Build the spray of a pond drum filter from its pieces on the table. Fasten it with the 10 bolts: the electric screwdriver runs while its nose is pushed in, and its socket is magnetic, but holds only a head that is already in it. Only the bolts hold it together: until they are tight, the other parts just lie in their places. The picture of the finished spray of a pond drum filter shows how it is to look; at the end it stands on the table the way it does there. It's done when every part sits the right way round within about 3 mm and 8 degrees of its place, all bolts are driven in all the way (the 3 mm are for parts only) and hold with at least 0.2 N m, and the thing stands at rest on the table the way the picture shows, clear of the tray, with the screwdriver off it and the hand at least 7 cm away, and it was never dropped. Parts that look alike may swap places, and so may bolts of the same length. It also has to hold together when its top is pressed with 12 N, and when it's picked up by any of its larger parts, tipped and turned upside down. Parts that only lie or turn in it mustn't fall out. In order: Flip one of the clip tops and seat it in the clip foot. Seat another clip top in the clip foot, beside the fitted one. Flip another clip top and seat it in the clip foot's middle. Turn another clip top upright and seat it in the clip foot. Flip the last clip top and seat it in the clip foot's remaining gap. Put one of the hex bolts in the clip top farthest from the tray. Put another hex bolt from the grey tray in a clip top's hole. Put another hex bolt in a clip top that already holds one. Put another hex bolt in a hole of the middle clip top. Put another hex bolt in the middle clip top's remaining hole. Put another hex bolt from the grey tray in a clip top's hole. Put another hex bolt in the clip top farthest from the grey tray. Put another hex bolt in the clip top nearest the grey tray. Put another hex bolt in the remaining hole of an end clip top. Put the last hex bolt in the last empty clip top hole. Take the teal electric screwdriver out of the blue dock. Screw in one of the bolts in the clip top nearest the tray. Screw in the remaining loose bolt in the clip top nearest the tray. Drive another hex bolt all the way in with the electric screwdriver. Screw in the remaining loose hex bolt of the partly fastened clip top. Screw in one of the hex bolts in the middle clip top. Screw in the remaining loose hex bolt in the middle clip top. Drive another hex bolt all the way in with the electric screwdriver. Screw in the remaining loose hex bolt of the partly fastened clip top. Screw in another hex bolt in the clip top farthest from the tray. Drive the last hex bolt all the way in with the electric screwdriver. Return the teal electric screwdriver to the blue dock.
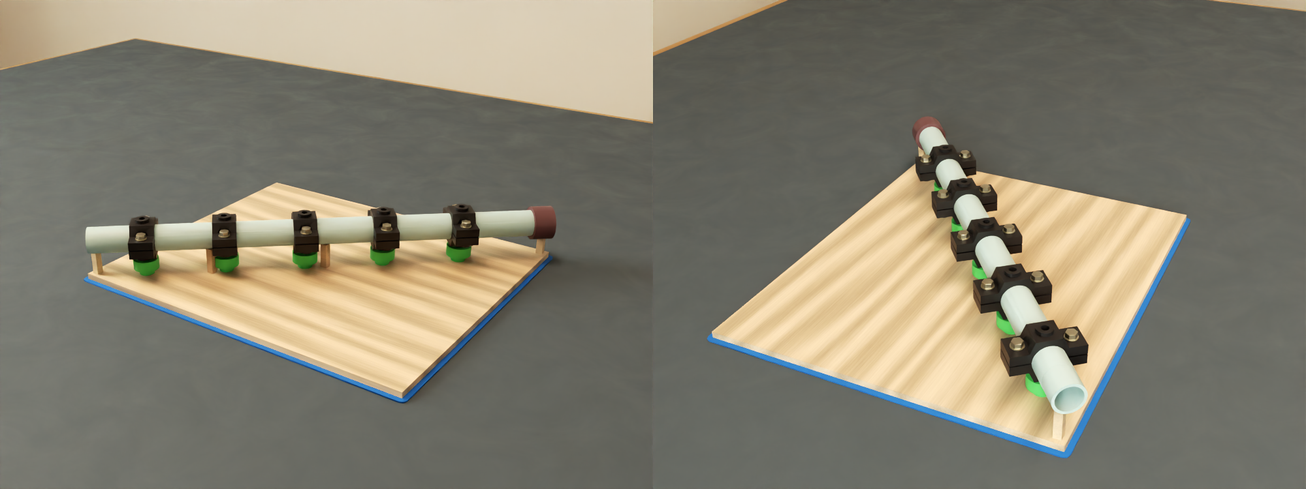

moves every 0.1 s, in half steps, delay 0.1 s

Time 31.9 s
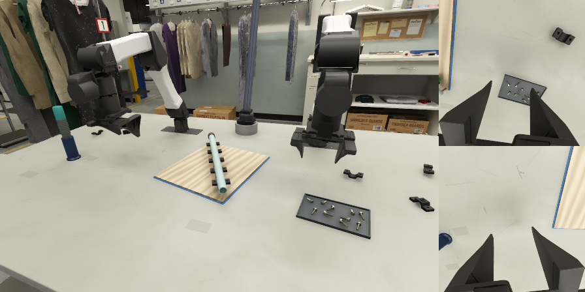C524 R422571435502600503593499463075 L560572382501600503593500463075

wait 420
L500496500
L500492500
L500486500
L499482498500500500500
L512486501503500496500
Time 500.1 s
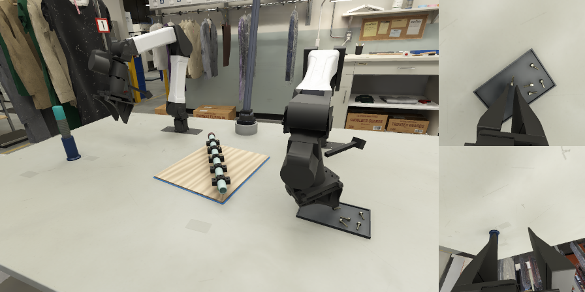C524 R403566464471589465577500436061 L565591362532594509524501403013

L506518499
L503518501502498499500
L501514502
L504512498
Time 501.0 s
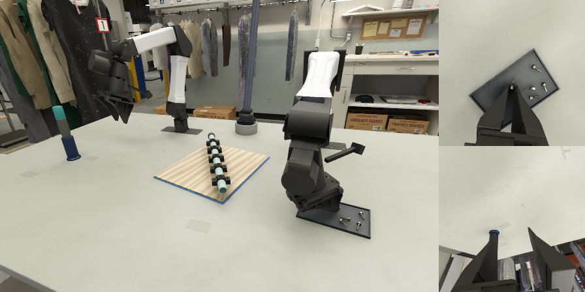C524 R403566464471589465577500436061 L565594362532594509525500403009

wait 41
L502504499
L500494500
L500484500500500500500
L504478498
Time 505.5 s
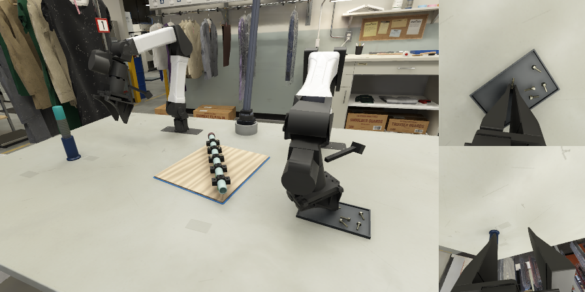C524 R403566464471589465577500436061 L565593362532594509525501403008

L495478498497500504500
L482478500494500507500
L469480499490498516500
L447482500484496527500
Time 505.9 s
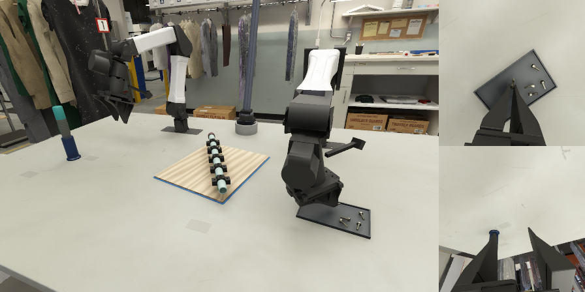C524 R403566464471589465577500436061 L563590363530595508525501403008

L429484505479494536500
L414484509477494546500
L405480514477496550500
L402472517479500554500
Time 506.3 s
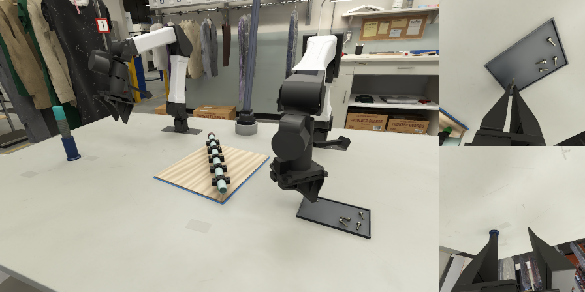C524 R403566464471589465577500436061 L549588363503600495530494405008

L399464521480502556500
L401460529482504557500
L403462539485508558500
L407468552491512557500
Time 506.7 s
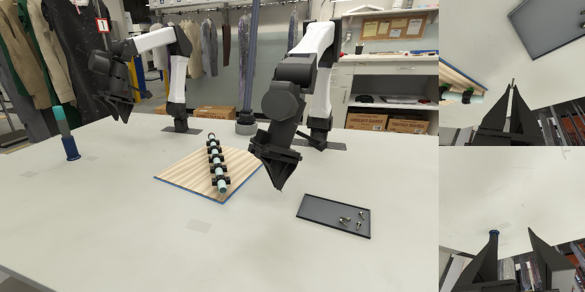C524 R403566464471589465577500436061 L529582367465592482530493405008

L411474564495516555500
L414480576500522555500
L421484586503524554500
L437484587504524547500
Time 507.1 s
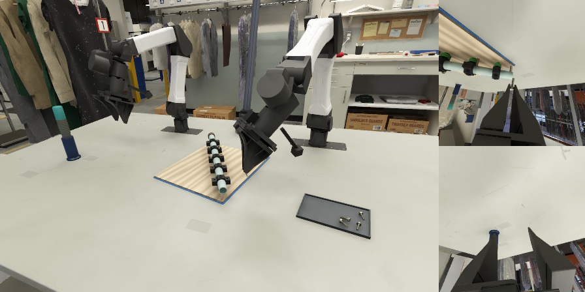C524 R403566464471589465577500436061 L511578380431571486519500402008

L451486585503524540500
L465494576505522533500
L475506565503518525500
L486518546502512514500
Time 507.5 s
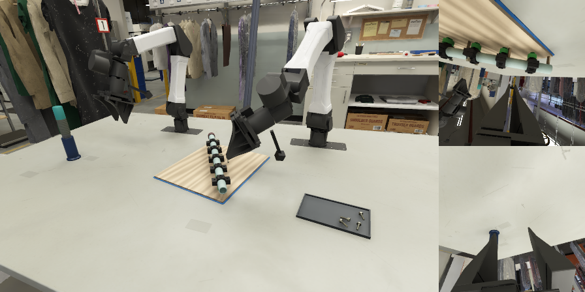C524 R403566464471589465577500436061 L502576395414551500503506400008

L492524530
L496520515
L496516506
L499514503502498499500
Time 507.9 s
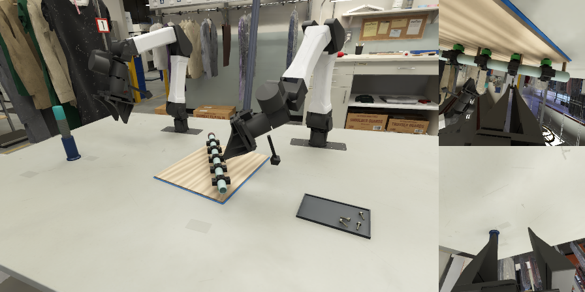C524 R403566464471589465577500436061 L500580400412547503499506400008

L500514504
hold
hold
hold
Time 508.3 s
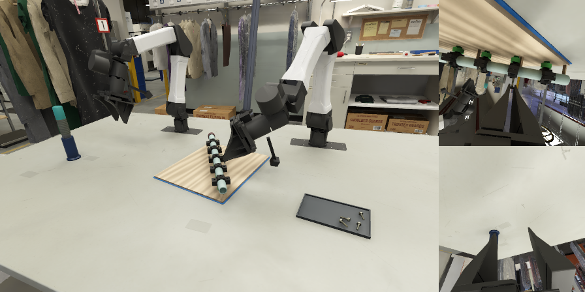C524 R403566464471589465577500436061 L500581400412547503500506400008

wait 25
L499508503
L500510504
L498512505
L498512505
L500510504
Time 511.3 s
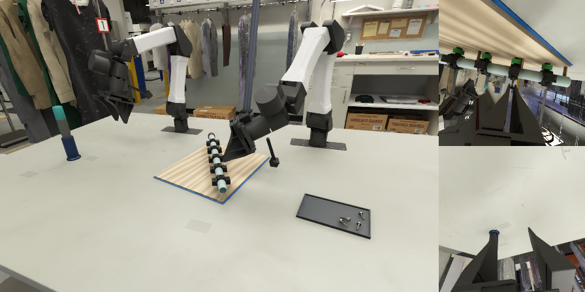C524 R403566464471589465577500436061 L500582401412547503500506400008

L501510502
L501510502
L499510503
L501510502
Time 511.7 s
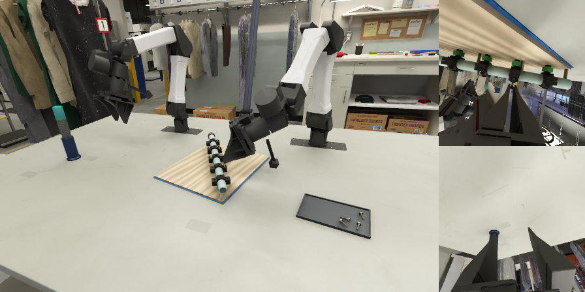C524 R403566464471589465577500436061 L500583401412547503500506400008

L501510502
L501510502
L501512502
hold
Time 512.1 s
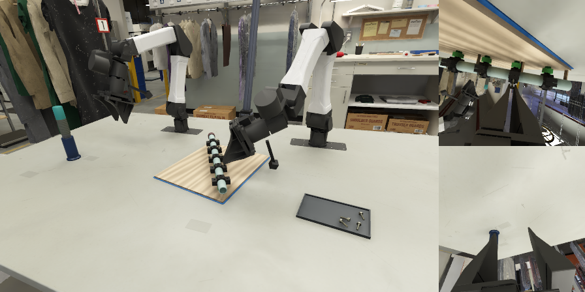C524 R403566464471589465577500436061 L500584401412547503500506400008

hold
hold
hold
hold
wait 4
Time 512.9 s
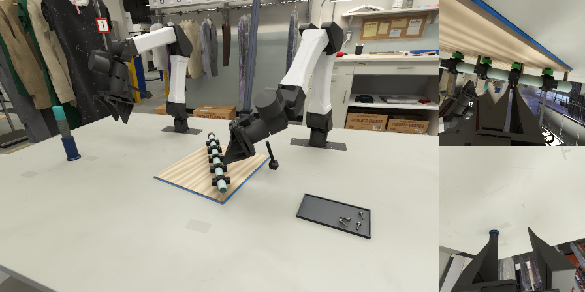C524 R403566464471589465577500436061 L500584401412547503500506400008

hold
hold
hold
hold
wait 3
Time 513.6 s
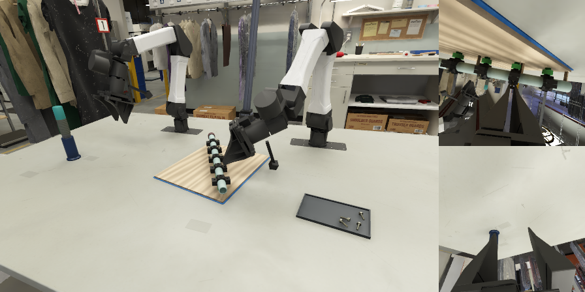C524 R403566464471589465577500436061 L500584401412547503500506400008

hold
hold
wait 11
L502506499
L502506495
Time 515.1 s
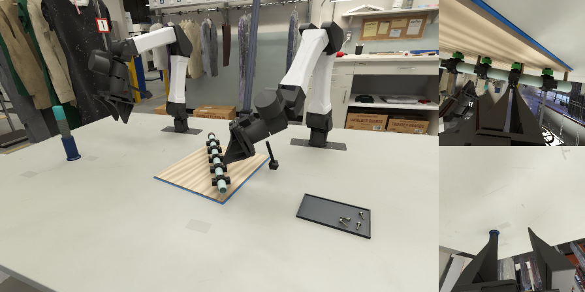C524 R403566464471589465577500436061 L500584401412547503500506400008

L500506496
L500506496500500500514
L500504496500500500504
hold
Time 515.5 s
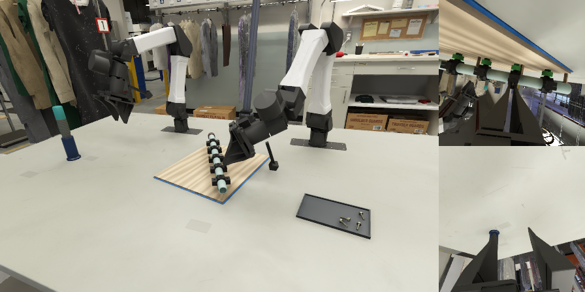C524 R403566464471589465577500436061 L500585401412547503500507400013

hold
hold
hold
hold
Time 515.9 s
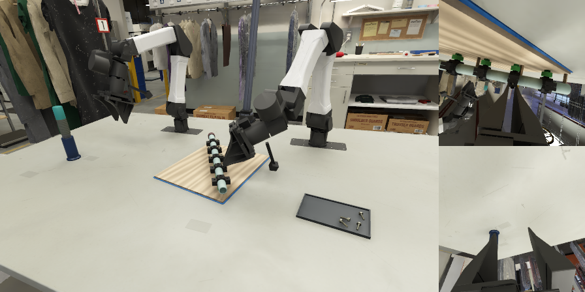C524 R403566464471589465577500436061 L500585401412547503500507400012

hold
hold
hold
hold
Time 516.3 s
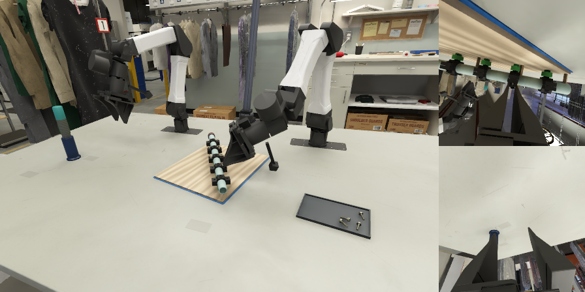C524 R403566464471589465577500436061 L500585401412547503500507400012

hold
hold
hold
hold
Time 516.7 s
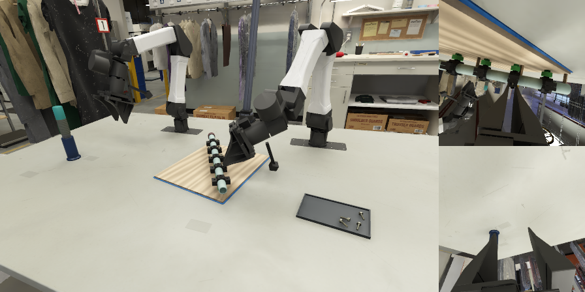C524 R403566464471589465577500436061 L500585401412547503500507400012

hold
hold
hold
hold
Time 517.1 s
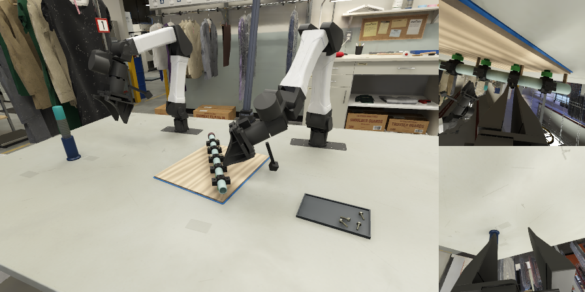C524 R403566464471589465577500436061 L500585401412547503500507400012

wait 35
L499496498
L499488498
L500482496
L500476496
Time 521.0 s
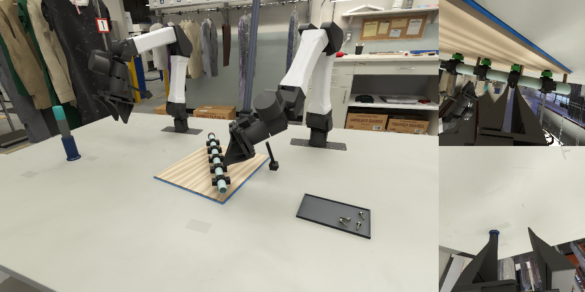C524 R403566464471589465577500436061 L500585401412548504500507400012

L501468493
L500462491496498500500
L510466473494496496500
L523482450492492488500
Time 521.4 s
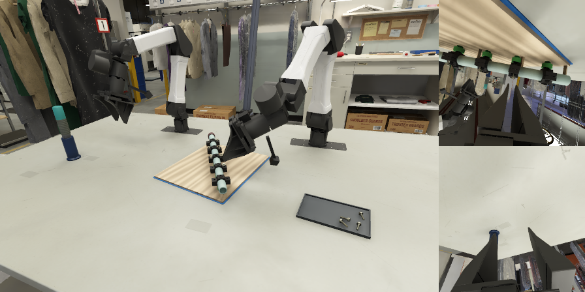C524 R403566464471589465577500436061 L500580400412548502501506400012

L538498429490490478500
L551512416489490472500
L564524410489490468505
L573528415488490466500
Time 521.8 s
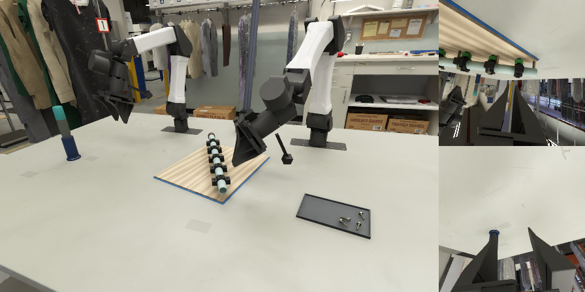C524 R403566464471589465577500436061 L508580386421561493508499400012

L578528421491494467500
L582526426495496465500
L589524430496498464500
L595522438498500463500
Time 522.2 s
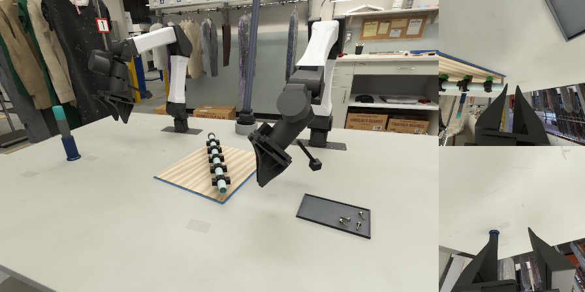C524 R403566464471589465577500436061 L524585370438577486511491401017

L601518446501502464505
L606516453504504465500
L608512462506506466500
L611508468509510467500
